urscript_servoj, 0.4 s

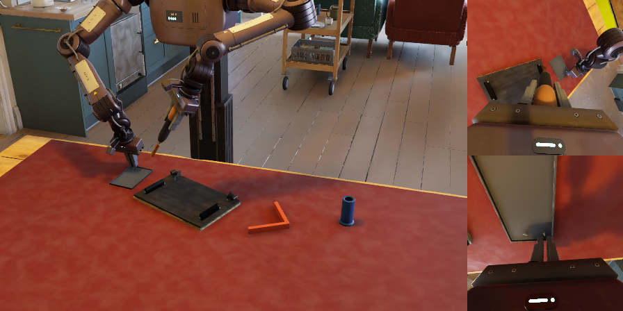R joints 42 36 -89 83 -69 -21 -45, 288 -169 25, -31 2 -95, -5 -100 0, 6. L joints 93 47 -109 108 -47 12 -70, 457 71 296, 0 -50 -86, -67 -64 37, 34. Torso joints 884. Base. Camera 1922 746 1007, -85 -27 -46, -30 95 -1
servoj([0.7376, 0.6341, -1.5488, 1.4471, -1.2088, -0.3595, -0.7841]) # right
rq_move(241) # right
servoj([1.6258, 0.8289, -1.9100, 1.8842, -0.8139, 0.2018, -1.2281]) # left
rq_move(176) # left
set_torso([0.884])
set_base([0.000, 0.000, 0.0000])

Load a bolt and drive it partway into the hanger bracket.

servoj([0.7286, 0.6174, -1.5560, 1.4127, -1.1881, -0.3586, -0.8046]) # right
rq_move(236) # right
servoj([1.6269, 0.8311, -1.9091, 1.8858, -0.8140, 0.2032, -1.2281]) # left
rq_move(255) # left
set_base([0.000, 0.000, 0.0001])
